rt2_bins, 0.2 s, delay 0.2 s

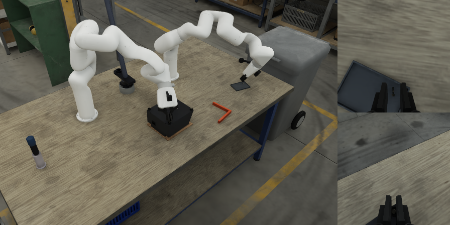R 517 -79 156, 65 -36 -67, -49 -87 -1, 6. L 456 654 55, -44 -6 -89, -14 99 1, 17. Camera 1377 -847 1172, -57 50 -65, 66 75 1

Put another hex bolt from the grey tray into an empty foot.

0 128 128 127 128 128 128 255 128 128 128 128 128 128 205
